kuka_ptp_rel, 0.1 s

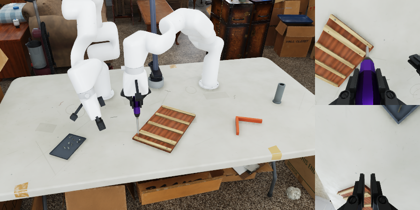R joints 12 -3 -18 148 35 28 44, 469 -341 94, 21 26 -94, -96 -14 -25, 10. L joints 51 47 -4 50 3 83 48, 504 -176 219, 0 0 -100, 0 -100 0, 27. Camera 1471 -265 861, -81 15 -56, 18 98 0

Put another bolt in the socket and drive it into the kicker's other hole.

R: PTP_REL {A1 -0.82, A2 0.38, A3 -0.06, A4 0.22, A5 -0.75, A6 -1.87, A7 8.96}
L: GRIP(1.5)
